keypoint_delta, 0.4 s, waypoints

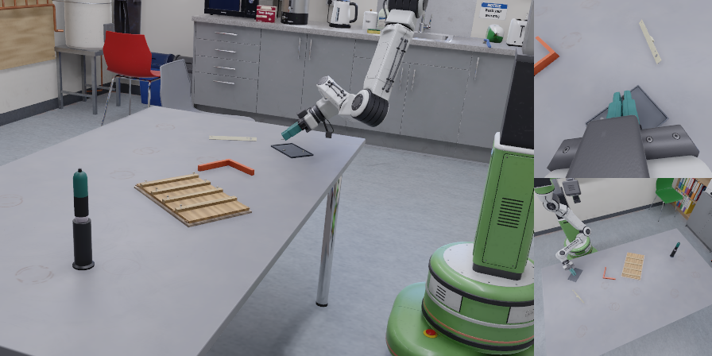R 112 623 2209, -78 63 0, -2 -2 100, 6. Base. Camera 682, 2 34 94, 100 -7 0

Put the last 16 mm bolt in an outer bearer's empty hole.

R482466440509510506501500495 B500500500
